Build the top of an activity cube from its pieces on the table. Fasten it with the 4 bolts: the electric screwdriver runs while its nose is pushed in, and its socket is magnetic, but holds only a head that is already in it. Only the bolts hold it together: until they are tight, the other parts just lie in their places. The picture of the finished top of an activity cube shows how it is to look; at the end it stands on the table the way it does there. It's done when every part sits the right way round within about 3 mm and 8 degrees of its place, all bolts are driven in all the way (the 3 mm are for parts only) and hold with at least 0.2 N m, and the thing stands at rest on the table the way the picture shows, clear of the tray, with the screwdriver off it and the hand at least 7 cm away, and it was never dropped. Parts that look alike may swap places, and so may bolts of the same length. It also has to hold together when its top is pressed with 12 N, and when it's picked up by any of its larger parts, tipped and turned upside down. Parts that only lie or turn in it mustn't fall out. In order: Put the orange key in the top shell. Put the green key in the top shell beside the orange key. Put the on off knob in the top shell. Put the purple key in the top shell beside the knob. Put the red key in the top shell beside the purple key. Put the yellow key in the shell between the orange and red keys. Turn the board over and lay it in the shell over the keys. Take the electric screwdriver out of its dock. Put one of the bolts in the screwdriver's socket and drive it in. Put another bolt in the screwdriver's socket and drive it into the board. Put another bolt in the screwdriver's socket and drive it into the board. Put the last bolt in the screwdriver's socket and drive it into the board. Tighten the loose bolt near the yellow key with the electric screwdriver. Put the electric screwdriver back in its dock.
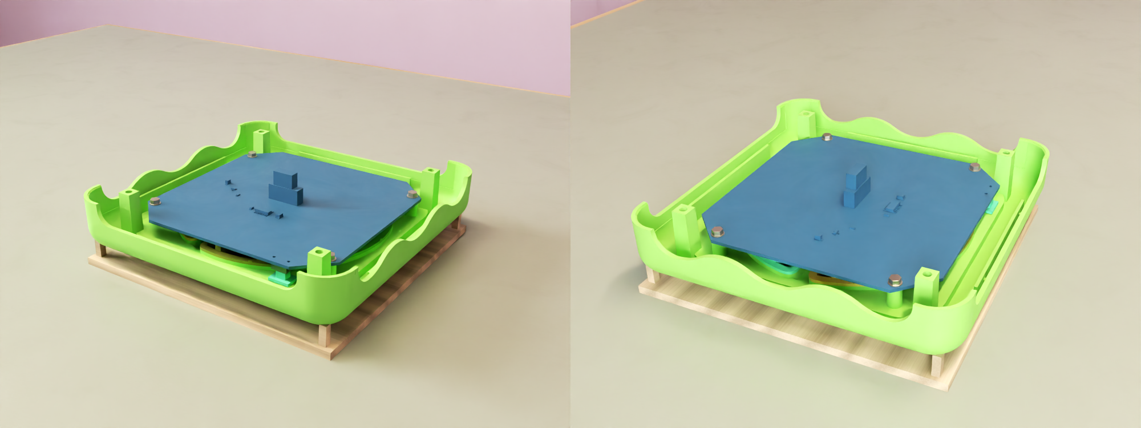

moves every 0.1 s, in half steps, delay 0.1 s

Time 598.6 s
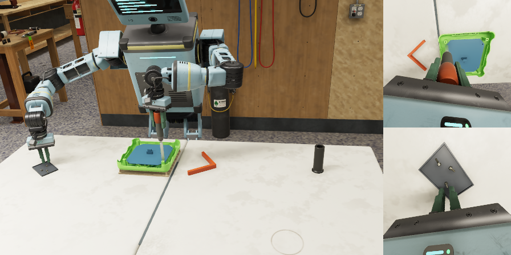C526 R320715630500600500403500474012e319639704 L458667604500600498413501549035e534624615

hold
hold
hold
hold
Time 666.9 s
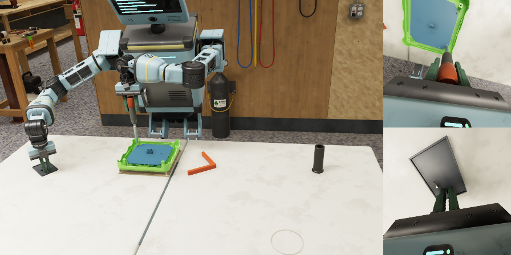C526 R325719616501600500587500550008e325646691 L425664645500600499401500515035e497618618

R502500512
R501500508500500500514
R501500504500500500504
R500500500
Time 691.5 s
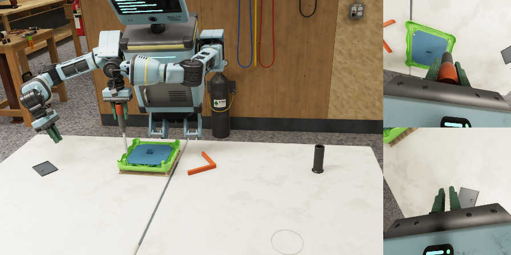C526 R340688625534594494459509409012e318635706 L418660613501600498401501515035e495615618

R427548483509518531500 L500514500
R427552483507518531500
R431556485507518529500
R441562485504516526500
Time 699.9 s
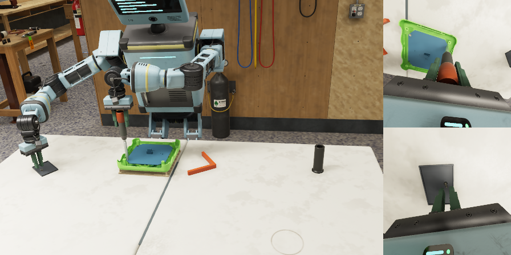C526 R316714620500600499439499420012e323645695 L418668613500600498401501515035e495620618

L500512500
L502512500
L502512500
hold
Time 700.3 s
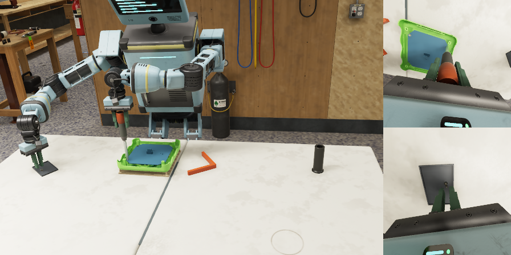C526 R316714620500600499439499420012e323645695 L418669613501600498401501515035e494620619

hold
L500512498
hold
hold
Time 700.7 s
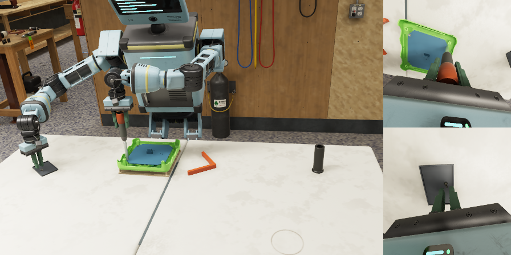C526 R316714620500600499439499420012e323645695 L418669613501600498401501515035e494620619

hold
L502512500
hold
hold
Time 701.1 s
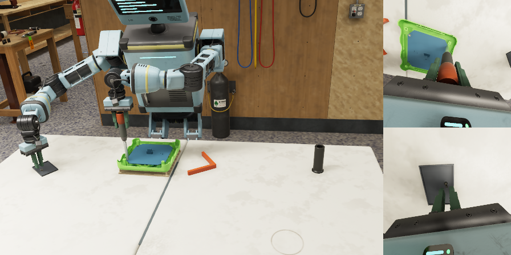C526 R316714620500600499439499420012e323645695 L418669613501600498401501515035e494621619

hold
L500512500
hold
L500512500
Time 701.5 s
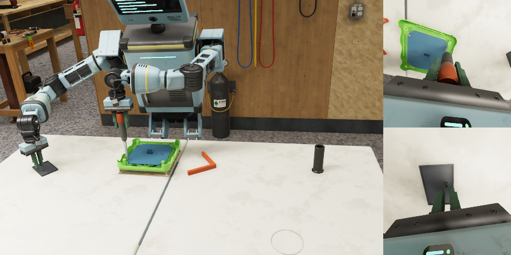C526 R316714620500600499439499420012e323645695 L418669613501600498401501515035e494621619

hold
hold
L502512500
hold
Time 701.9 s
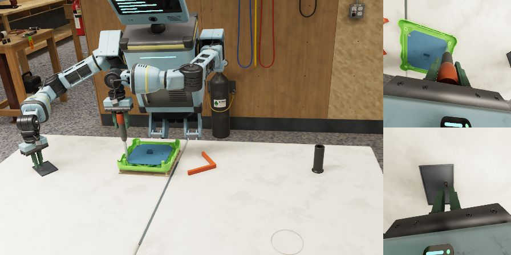C526 R316714620500600499439499420012e323645695 L418670613501600498401501515035e494621619

hold
hold
hold
L500510500
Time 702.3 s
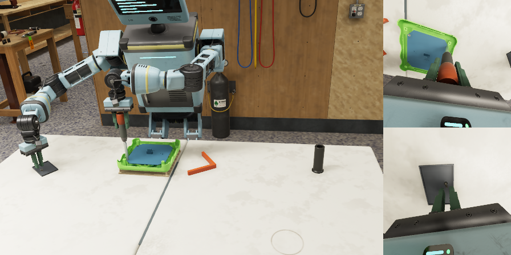C526 R316714620500600499439499420012e323645695 L418670613501600498401501515035e494621619

hold
L500510500
hold
hold
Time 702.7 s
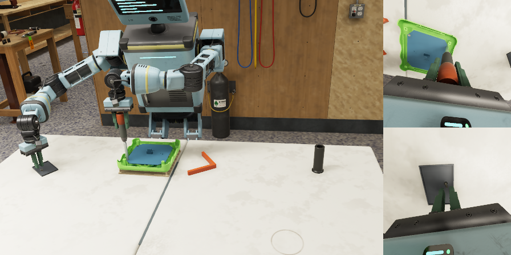C526 R316714620500600499439499420012e323645695 L418670613501600498401501515035e494621619

hold
hold
hold
hold
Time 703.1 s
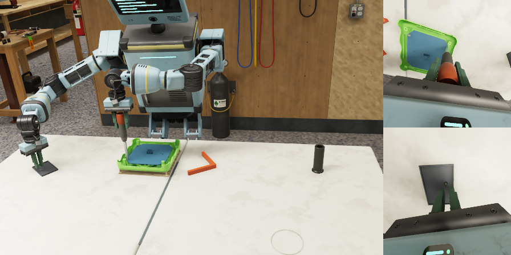C526 R316714620500600499439499420012e323645695 L418670613501600498401501515035e494621619

hold
hold
hold
L500506500
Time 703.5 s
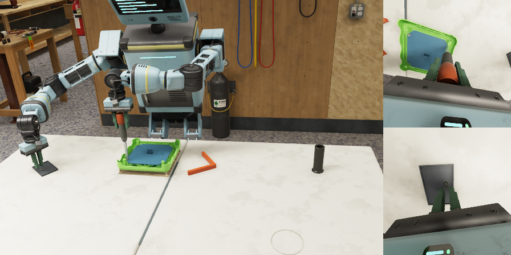C526 R316714620500600499439499420012e323645695 L418670613501600498401501515035e494621619

L500482500
L498460500
L498464500
hold
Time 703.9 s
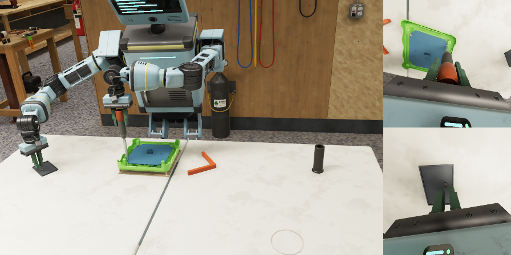C526 R316714619500600499439499420012e323645695 L418665613501600498401501515035e494619619

hold
hold
L500498500
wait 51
R504502499500494500500
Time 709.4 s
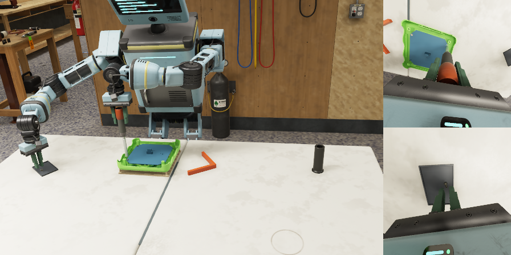C526 R316714619500600499439499420012e323645695 L418664613501600498401501515035e494618619

R506504497500486500500
R508504497500484500500
R508502497500484500500
R508502497500482500500
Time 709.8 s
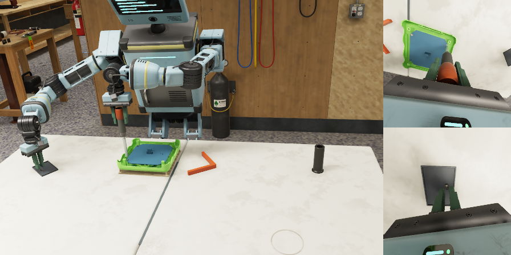C526 R317715619500600499447499415012e324646695 L418664613501600498401501515035e494618619

R508502497500482500500
R508502497500484500500
R508500497500484500500
R505500495500484500500
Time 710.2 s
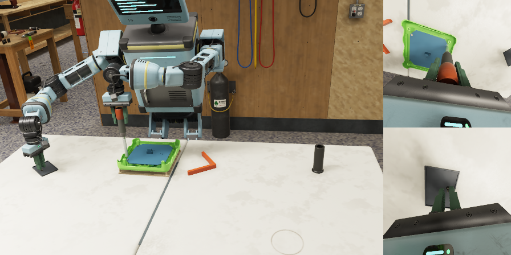C526 R319716618500600499458499409012e324646694 L418664613501600498401501515035e494618619

R505502495500482500500
R508504497500482500500
R506504497500484500500
R504506497500490500500
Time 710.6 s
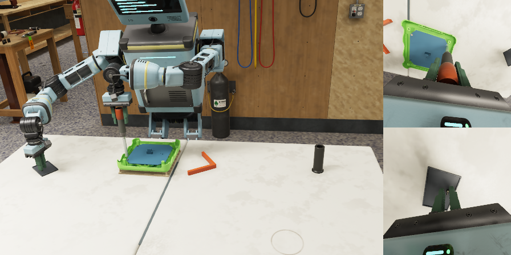C526 R320716617500600499471499404012e324646693 L418664613501600498401501515035e494618619

R502508498
R500510500
R500510500
R500510500
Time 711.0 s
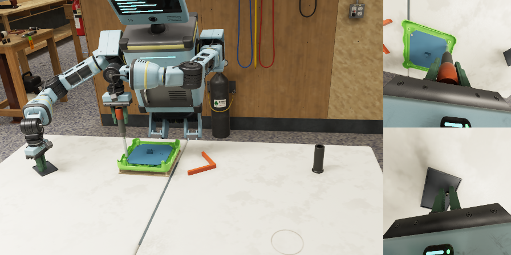C526 R320718617500600499473499404012e325647693 L418664613501600498401501515035e494618619

R502510500
hold
R500502500
hold
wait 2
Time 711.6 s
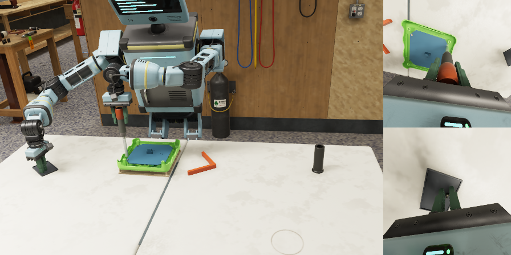C526 R321719617500600499473499404012e325648692 L418664613501600498401501515035e494618619

R500502500500500500488
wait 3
R500502500
R502502502
R507502503
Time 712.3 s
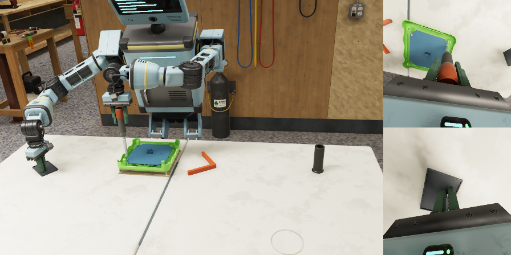C526 R321719617500600499473499404008e325648692 L418664613501600498401501515035e494618619

R511502504
R511502506
R511502506
R511502504502500500515
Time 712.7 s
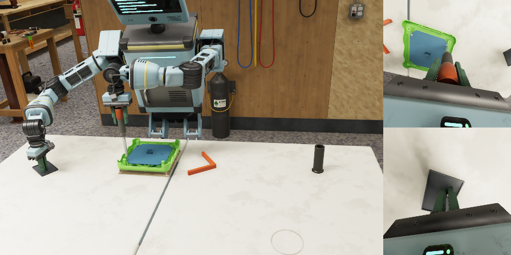C526 R322719618500600499473499404008e325647693 L418664613501600498401501515035e494618619

R509502503502500500503
hold
hold
hold
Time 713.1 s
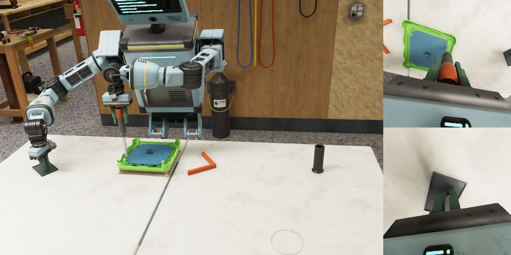C526 R323719618500600500473500404011e325648694 L418664613501600498401501515035e494618619

hold
hold
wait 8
R500496498
R500486500
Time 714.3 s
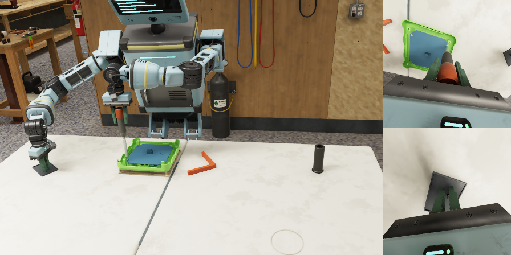C526 R323719618500600500473500404011e325648694 L418664613501600498401501515035e494618619

R496474501498506500503
R490470504498516500500
R485474508500528500495
R483478511500536500500
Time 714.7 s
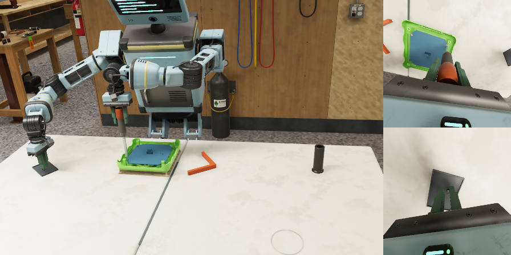C526 R322714619500600499466499406014e324646695 L418664613501600498401501515035e494618619

R483486509500538500500
R487496508500532498500
R493508507500520498500
R496516503500508500500
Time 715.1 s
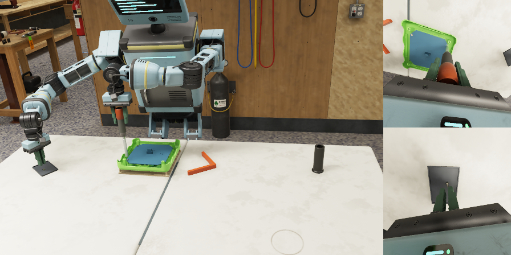C526 R319712621501600499443500418008e322644697 L418664613501600498401501515035e494618619

R498518500
hold
hold
hold
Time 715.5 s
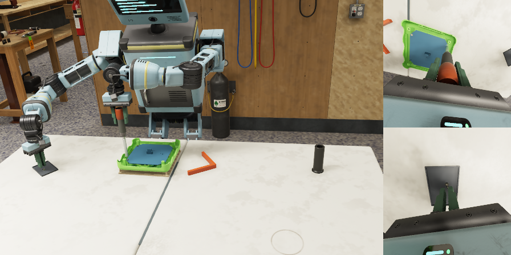C526 R319715621500600499442499419008e323645697 L418664613501600498401501515035e494618619

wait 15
R500502500500502500500
R500506500500504500500
R498508500500504500500
R496508501500504500500
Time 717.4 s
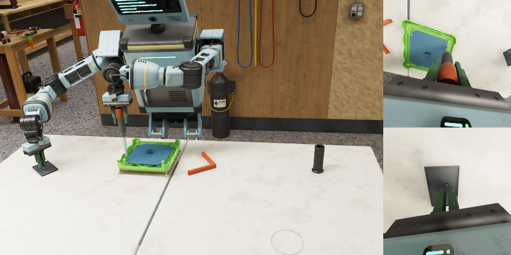C526 R319715621500600499440500420008e323645697 L418664613501600498401501515035e494618619

R496508501500504500500
R498510500
R498510500
R500510500
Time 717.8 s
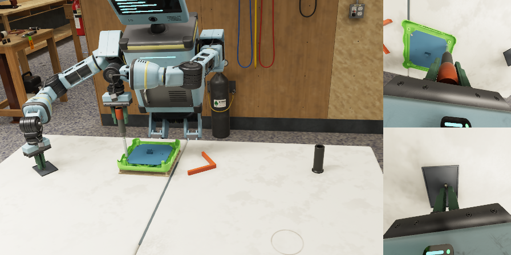C526 R318717621500600499439500421008e323646696 L418664613501600498401501515035e494618619

R500510500
R500512500
R502510500
R500500500
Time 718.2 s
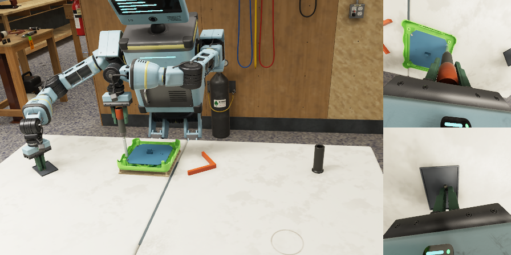C526 R318719621500600499439499421008e324647696 L418664613501600498401501515035e494618619

hold
R500500500
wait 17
R500500500500500500493
hold
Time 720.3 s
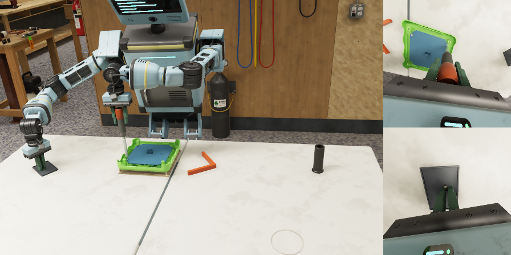C526 R318719621500600499439500421008e324647696 L418664613501600498401501515035e494618619

hold
hold
hold
hold
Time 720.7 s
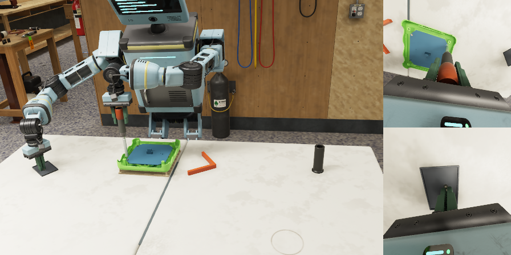C526 R318719621500600499439500421003e324647696 L418664613501600498401501515035e494618619

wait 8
R500498500 L500496500
R500488500 L500484502
R500472500 L500468502500500502500
R506456501500498498500 L499450508502500510500
R517448503499496494500 L497438517503500520500
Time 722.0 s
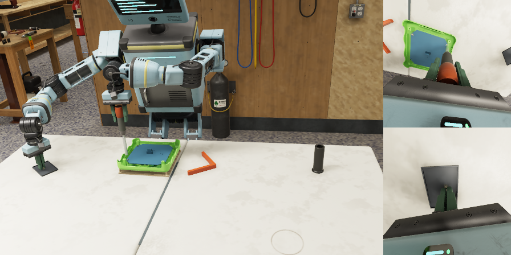C526 R318716621500600499439500421003e323646697 L418661614500600498401501515035e494617619

R538450508498492486500 L492432530505500532500
R559460513497488478500 L492432540506500540500
R575474516495484470500 L490440542507500543500
R582484518493480467500 L488452538507500541500e547520491
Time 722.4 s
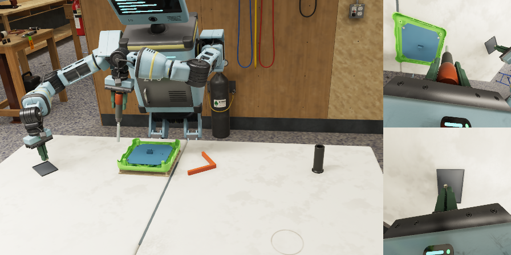C526 R326706622510600498444504417003e321642700 L416647619479598501403479515035e502616616

R584492521491480467500 L485470533508502535500
R584494521489480467500 L482486525506502527500
R586494519487480468500 L478510516502500516500
R586492517487482468500 L479524509501500508500
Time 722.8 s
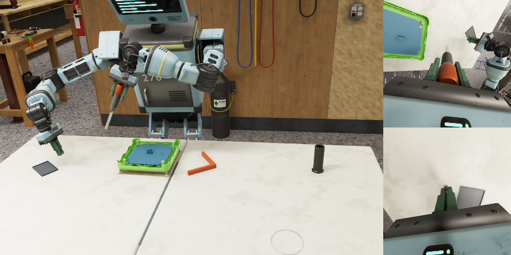C526 R344704627533594495458509410003e319641706 L413640627454589506412454514035e509621615

R584492517487482468500 L481528505
R586490517485482468500 L486522502
R586484517483484468500 L492512501
R585478515485486470500
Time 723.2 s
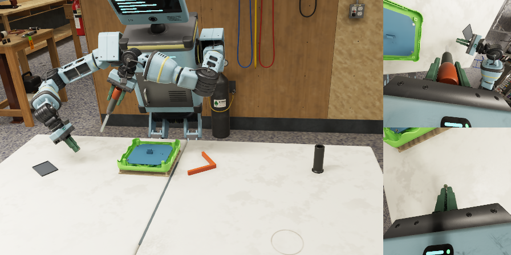C526 R362702630555583491473508404003e319642710 L409646628451587506414451513035e508625615

R581470512486488476500
R574464509489490480500
R557458505492494487500
R541458502497498492500
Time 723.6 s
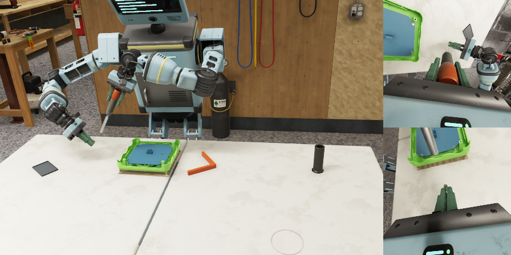C526 R379696633570571489483501401003e320643712 L409646628451587506414451513035e507625616

R524466500
R516476498
hold
hold
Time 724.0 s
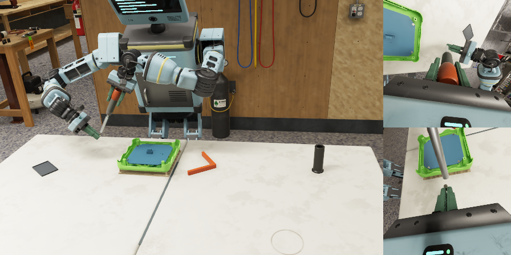C526 R386688633572568488484500401003e320642711 L409646628451587506414451513035e507625616

R500500500
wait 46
R500498500
R501494496
R503490493
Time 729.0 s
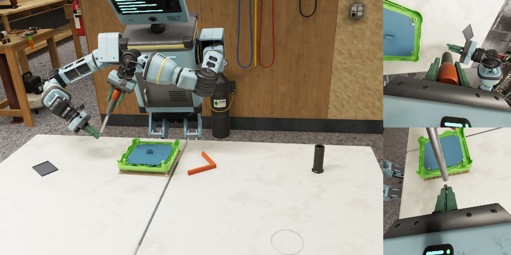C526 R386688633572568489484501401003e320642711 L409646628451587506414451513035e507625616

R505488493
R505486495
R504490497
R502492500
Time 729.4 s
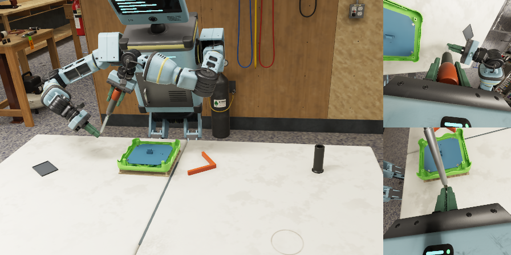C526 R387685632572568489484500401003e320643710 L409646628451587506414451513035e507625616

R502494500
R504492497
R506492497
R506490499
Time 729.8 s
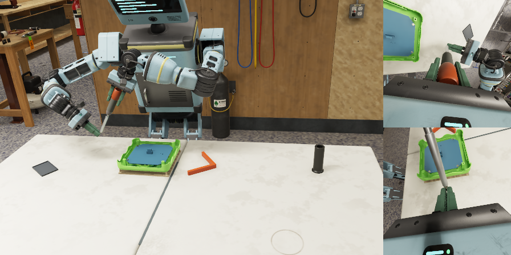C526 R387684631572569489484501401003e320643709 L409646628451587506414451513035e508625616

R506488499
R508488499
R508488499
R508488499
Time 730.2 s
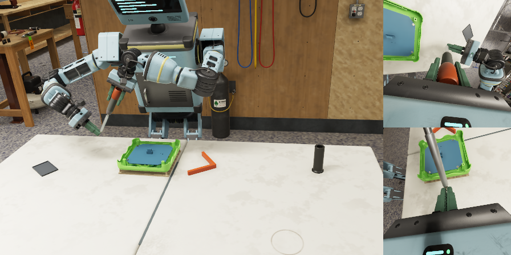C526 R388683631572569489484501401003e320643709 L409645628451587506414451513035e508625615

R508488499
R508488499
R506490499
R504492499
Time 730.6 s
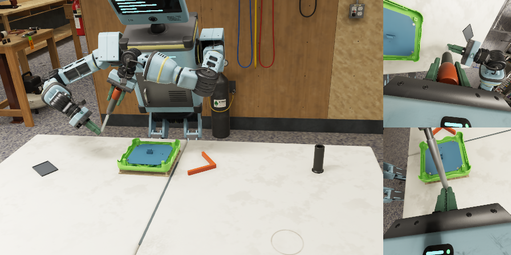C526 R389682631572569489484501401003e320642709 L409645628451587507414451513035e508625615

R500498500
R498502500
R498504500
R500506500
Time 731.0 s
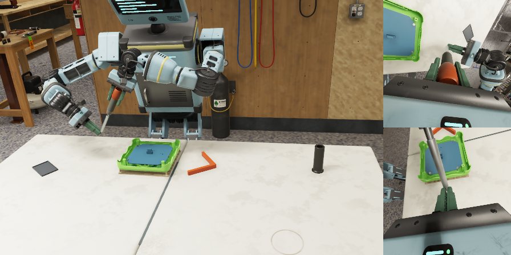C526 R388683631572569488484501401003e320642709 L409645628451587506414451513035e508625615

R498508500
R498508502
hold
R498504500
